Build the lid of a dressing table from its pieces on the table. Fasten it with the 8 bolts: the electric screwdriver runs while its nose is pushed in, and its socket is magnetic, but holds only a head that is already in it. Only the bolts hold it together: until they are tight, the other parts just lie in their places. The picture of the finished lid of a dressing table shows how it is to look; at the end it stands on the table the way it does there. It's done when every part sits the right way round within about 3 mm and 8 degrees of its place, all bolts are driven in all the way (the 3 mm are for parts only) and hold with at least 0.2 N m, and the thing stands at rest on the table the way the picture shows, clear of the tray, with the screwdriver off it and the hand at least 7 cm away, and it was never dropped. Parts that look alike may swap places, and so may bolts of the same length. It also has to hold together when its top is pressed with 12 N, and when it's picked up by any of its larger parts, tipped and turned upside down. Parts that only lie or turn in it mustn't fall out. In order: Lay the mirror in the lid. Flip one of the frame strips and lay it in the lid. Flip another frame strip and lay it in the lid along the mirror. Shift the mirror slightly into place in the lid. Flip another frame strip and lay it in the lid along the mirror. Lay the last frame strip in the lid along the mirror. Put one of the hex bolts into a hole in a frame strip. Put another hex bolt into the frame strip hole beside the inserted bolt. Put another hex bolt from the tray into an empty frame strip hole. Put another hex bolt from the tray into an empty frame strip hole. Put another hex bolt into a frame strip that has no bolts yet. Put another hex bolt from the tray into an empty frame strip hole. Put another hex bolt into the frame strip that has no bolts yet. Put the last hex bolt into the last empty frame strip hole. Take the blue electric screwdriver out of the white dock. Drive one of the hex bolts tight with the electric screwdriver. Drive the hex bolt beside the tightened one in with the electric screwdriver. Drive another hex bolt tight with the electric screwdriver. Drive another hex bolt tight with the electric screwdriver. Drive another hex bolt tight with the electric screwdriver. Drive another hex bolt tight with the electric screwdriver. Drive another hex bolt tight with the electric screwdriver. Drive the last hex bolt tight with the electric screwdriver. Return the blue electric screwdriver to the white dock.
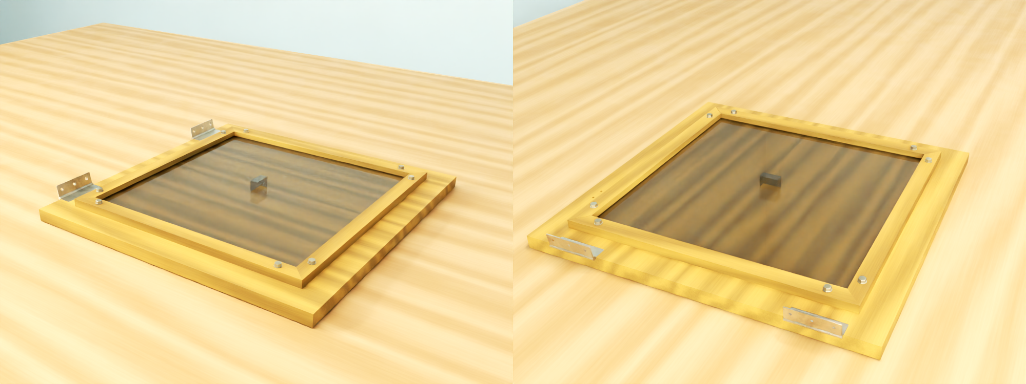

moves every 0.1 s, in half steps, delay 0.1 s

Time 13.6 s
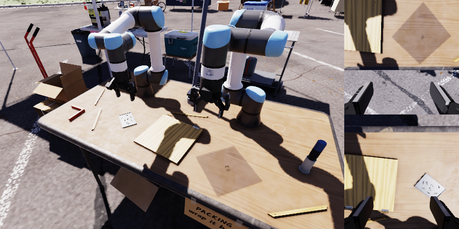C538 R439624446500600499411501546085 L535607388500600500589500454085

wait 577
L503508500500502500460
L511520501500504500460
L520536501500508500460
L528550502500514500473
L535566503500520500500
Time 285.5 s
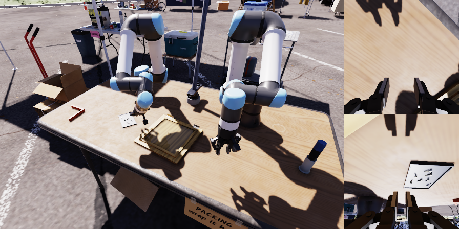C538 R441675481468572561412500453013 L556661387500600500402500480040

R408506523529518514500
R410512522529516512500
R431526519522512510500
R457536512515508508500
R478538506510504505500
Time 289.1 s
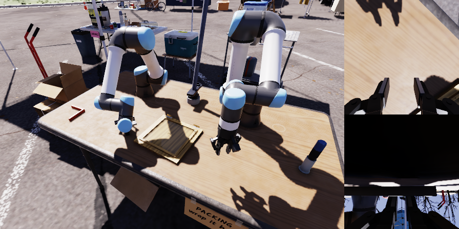C538 R417690488473550582405500469013 L556661387500600500402500480040

hold
hold
hold
R500504500500500500497
R500504500500500500506
hold
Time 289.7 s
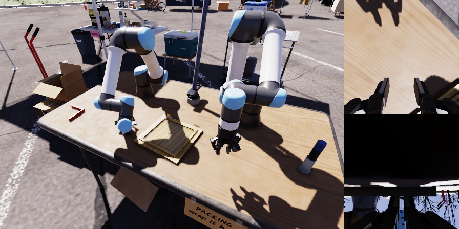C538 R417690488473549583405500469006 L556661387500600500402500480040

hold
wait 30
R500498500
R501482501
R506464500496502498500
R517448495492504497500
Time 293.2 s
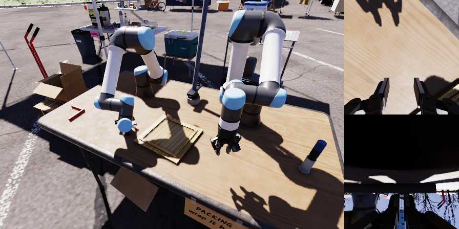C538 R417689488473550582405500469006 L556661387500600500402500480040

R539450489486506496500
R570464483479510495500
R590480478475514493500
R595488477471514491500
R592492477468516491500
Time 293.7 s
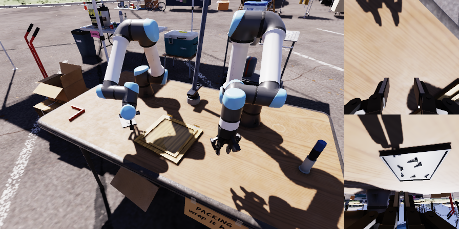C538 R431678484480563575403499475006 L556661387500600500402500480040

R588492478468516491500
R586492479466516492500
R580494482466516495500
R580494482466516495500
R579494483466516495500
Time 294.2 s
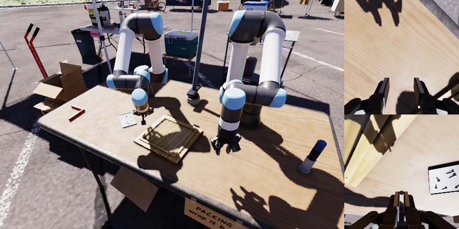C538 R456676478493584554401499489006 L556661387500600500402500480040

R579494483468516497500
R579494483466516498500
R579494483466514498500
R579494483466514498500
R580496485466516501500
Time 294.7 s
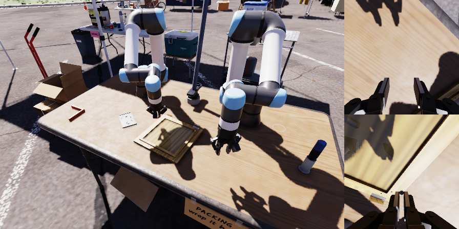C538 R478674474500596527400500503006 L556661387500600500402500480040

R583496485466516501500
R587496484466514504500
R586498482466514504500
R590500481466516504500
R593498481467516505500
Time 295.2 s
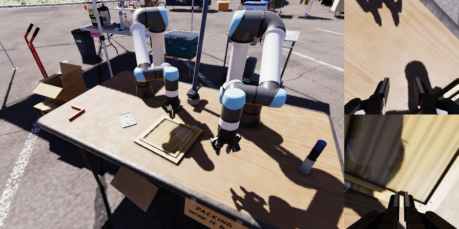C538 R501673469499600497401500517006 L556661387500600500402500480040

R596500478468514507500
R600502477471512507500
R587510481476510506500
R565522485480508505500
R539532489486506502500
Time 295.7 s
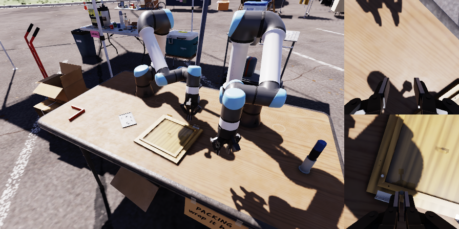C538 R527673464491595472404499529006 L556661387500600500402500480040

R519534494
R506530497496502501500
R500524497
R501516499
R500510500
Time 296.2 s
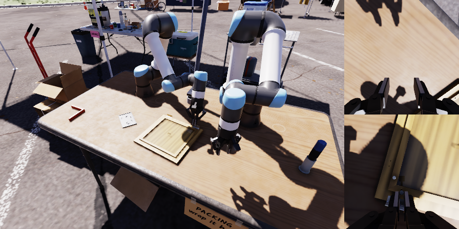C538 R532681462488593465405500532006 L556661387500600500402500480040

hold
hold
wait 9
R500502500
hold
R500500500
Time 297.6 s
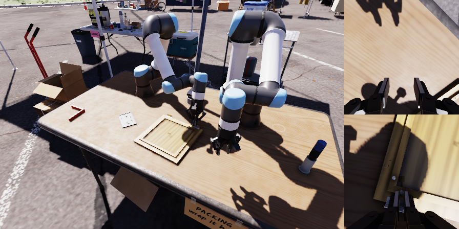C538 R532682462488593465405500532006 L556661387500600500402500480040

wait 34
R500502500
R500504500
R500508500
R500508500
R500508500
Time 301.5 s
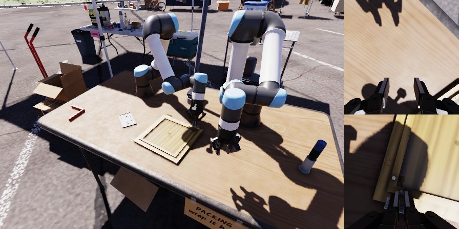C538 R532683462488593465405500533006 L556661387500600500402500480040

R500506500
R500506500
R500504500
R500504500
R501502501
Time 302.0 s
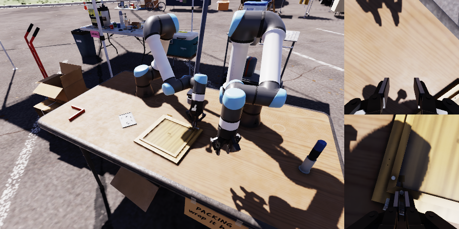C538 R532684462488593465405500533006 L556661387500600500402500480040

hold
R500502500
hold
hold
R499502499
hold
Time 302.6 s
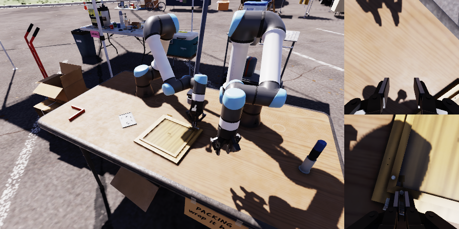C538 R532685463488593465405500532006 L556661387500600500402500480040

R501502499
R501502499
R500504500
R500504500
R500504500
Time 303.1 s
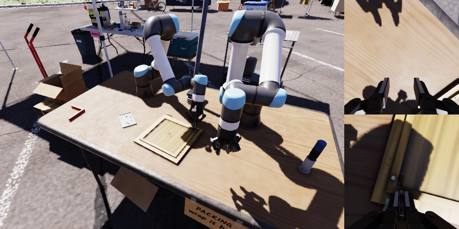C538 R532686462488593465405500533006 L556661387500600500402500480040

hold
R500502500
hold
hold
hold
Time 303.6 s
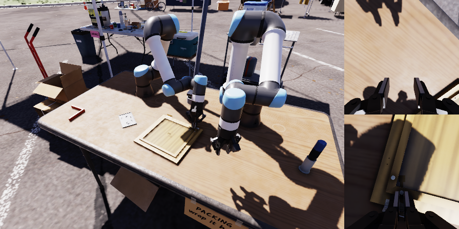C538 R532686462488593465405500533006 L556661387500600500402500480040

hold
hold
hold
hold
hold
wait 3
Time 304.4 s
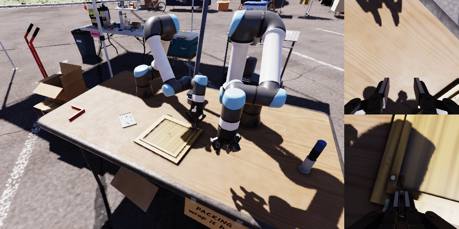C538 R532686462488593465405500532006 L556661387500600500402500480040

hold
hold
hold
hold
hold
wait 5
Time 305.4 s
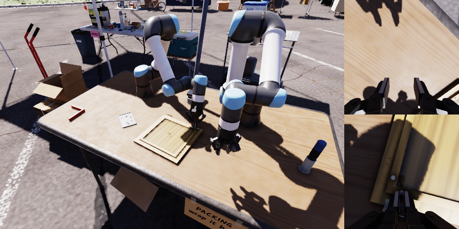C538 R532686462488593465405500533006 L556661387500600500402500480040

hold
hold
hold
hold
hold
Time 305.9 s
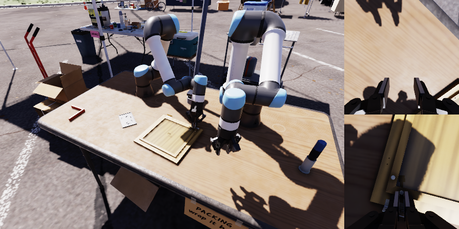C538 R532686462488593465405500532006 L556661387500600500402500480040

hold
hold
hold
hold
hold
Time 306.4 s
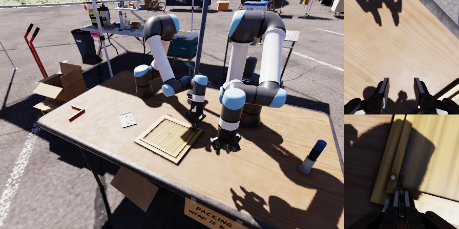C538 R532686462488593465405500533006 L556661387500600500402500480040

hold
hold
hold
hold
hold
